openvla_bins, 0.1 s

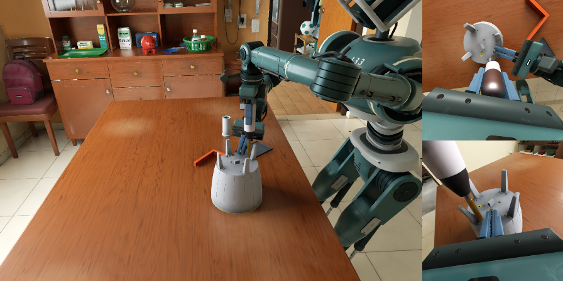R 106 35 1089, -32 78 -54, -93 -16 33, 2. L 126 -72 1005, 3 87 49, 34 -47 82, 36. Base. Camera 716, -3 -88 -48

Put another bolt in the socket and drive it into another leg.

128 129 129 128 128 128 0 128 128 128 128 128 128 1 128 128 128
